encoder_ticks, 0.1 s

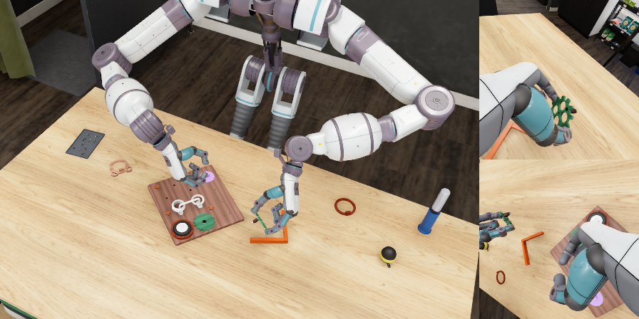R joints 70 38 -60 103 91 -70 71, 589 41 962, -65 65 -40, 66 21 -72, 10, tips 24 37 133, 26 79 135, 9 55 93. L joints 74 69 -78 124 23 -62 150, 675 286 932, 50 -53 -69, -51 -82 26, 38, tips 22 -19 153, 22 -99 154, 9 -56 79. Torso joints 503. Base. Camera 1550 543 2149, -64 -26 -72, -42 90 5
2848,2480,1361,3218,3084,1246,2861,10,24,37,133,26,79,135,9,55,93,2892,2836,1156,3455,2307,1344,3757,38,22,-19,153,22,-99,154,9,-56,79,503,0,0,2048

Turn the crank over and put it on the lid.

2838,2473,1378,3193,3127,1276,2917,10,24,36,133,26,79,135,9,55,92,2868,2851,1166,3485,2264,1445,3767,23,22,-27,152,22,-91,154,9,-55,79,503,0,0,2048
